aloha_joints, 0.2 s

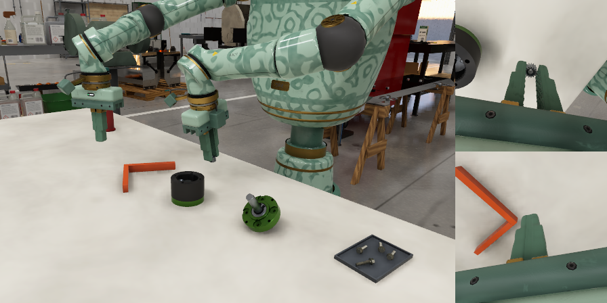R joints 67 31 -78 69 98 -95 35, 546 -230 102, 0 0 -100, 52 -86 0, 0. L joints 65 8 -91 81 103 -99 26, 374 -16 77, -19 -1 -98, -97 -17 19, 15. Torso joints 380. Base. Camera 915 600 367, -66 -68 -33, -72 69 3
[1.136, 0.134, -1.595, 1.419, 1.794, -1.735, 0.446, 0.13, 1.177, 0.538, -1.354, 1.197, 1.702, -1.660, 0.604, 0.00, 0.380, 0.000, 0.000, 0.000]

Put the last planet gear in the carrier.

[1.177, 0.098, -1.529, 1.190, 1.950, -1.819, 0.200, 0.00, 1.177, 0.539, -1.353, 1.197, 1.703, -1.660, 0.602, 0.00, 0.380, 0.000, 0.000, 0.000]
